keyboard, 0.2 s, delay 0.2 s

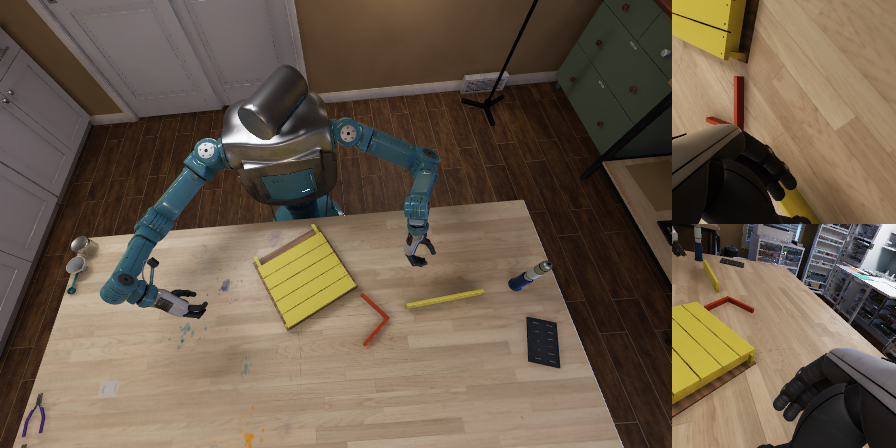R -494 953 228, 20 92 34, 74 9 -66, 36, tips 15 22 124, 21 72 125, 5 72 126. L 256 1018 384, 70 68 -23, 69 -55 47, 28, tips 15 -25 125, 21 -68 126, 4 -68 125. Base. Camera 1157, -5 89 45, 100 6 0

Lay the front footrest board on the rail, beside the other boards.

L> d5 s11 k2 q6 j4 x1
